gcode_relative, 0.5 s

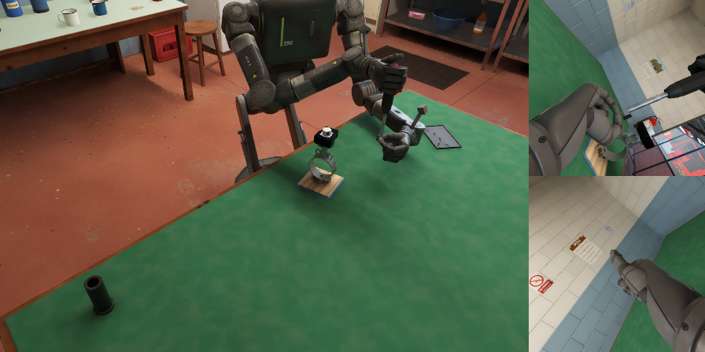R 640 106 384, 71 70 12, 69 -72 11, 0, tips 65 95 80, 22 47 75, 5 43 73, -11 42 72, -29 50 75. L 609 59 149, -10 -97 24, -99 10 2, 0, tips 18 -40 106, 19 -53 108, 7 -44 68, -10 -41 61, -21 -41 55. Base. Camera 1429 -578 835, -73 24 -64, 31 95 0

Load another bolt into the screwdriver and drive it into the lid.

T1 G91 G1 X-0.1 Y0.5 Z-3.4 A-0.3 B-0.1 C0.0 S0.0
T2 G91 G1 X-0.3 Y-0.1 Z0.6
